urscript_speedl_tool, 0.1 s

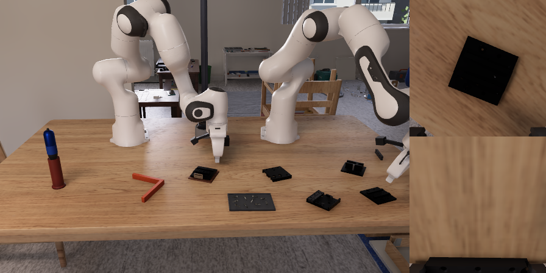R 47 615 1284, 0 100 -1, -3 1 100, 77. L 610 522 946, -23 94 25, 73 0 68, 80. Camera 631, 0 38 92, 100 0 0

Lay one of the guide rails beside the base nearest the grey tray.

speedl(in_tool([0.000, 0.000, 0.000, 0.00, 0.00, 0.00]), a=5) # right
rq_move(0) # right
speedl(in_tool([0.000, 0.001, 0.000, 0.00, 0.00, 0.00]), a=5) # left
rq_move(0) # left
